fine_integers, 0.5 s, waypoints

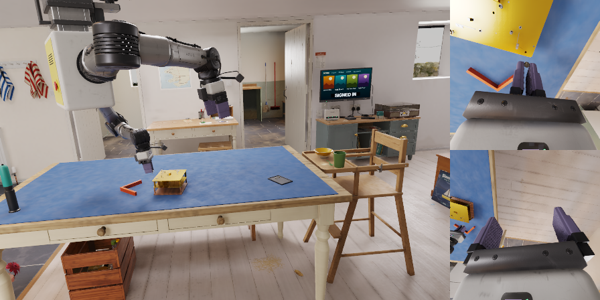R 330 -499 453, 17 -3 -98, -17 -99 0, 94. L 244 28 134, 12 -8 -99, -54 -84 0, 8. Base. Camera -208 -1332 587, 54 80 -26, 82 -57 -5
32979,-49890,45328,31001,-2689,2720,9400,24420,2822,13351,29699,-8763,2169,817,0,0,0

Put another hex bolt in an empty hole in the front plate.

32996,-49883,45311,31002,-2689,2721,9400,24534,2986,11751,29680,-8734,2168,15,43,-21,-3
